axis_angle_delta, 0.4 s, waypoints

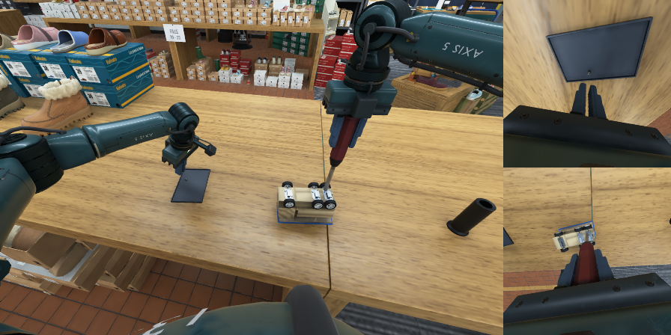R 523 -90 250, 0 0 -100, 18 -98 0, 29. L 552 353 51, 6 30 -95, -98 19 0, 7. Base. Head 13 42. Camera 111 18 514, 72 16 -67, 22 -98 0

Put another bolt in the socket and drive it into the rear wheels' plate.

right position: 0.0 0.0 -0.3; rotation: -0.96 -0.17 -0.22 0.2; gripper: 0.0
left position: 0.0 0.0 0.0; gripper: 0.8
base: 0.0 0.0 0.0
head: -0.1 0.0
